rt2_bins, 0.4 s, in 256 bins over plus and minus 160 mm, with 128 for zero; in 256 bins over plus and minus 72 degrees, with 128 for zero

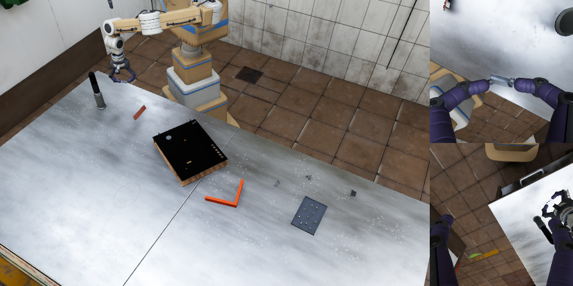R 400 -87 423, 0 0 -100, 0 100 0, 126, tips 0 -74 146, 0 74 147. L 458 138 96, -1 0 -100, 90 -44 0, 30, tips 0 24 130, 0 -22 131. Base. Camera 799 1615 1270, -34 -57 -75, -86 51 0

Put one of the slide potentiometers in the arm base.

0 127 126 128 128 128 128 0 128 128 128 128 128 128 127 126 129 128 128 128 225 128 128 128 128 128 127 131 132 129
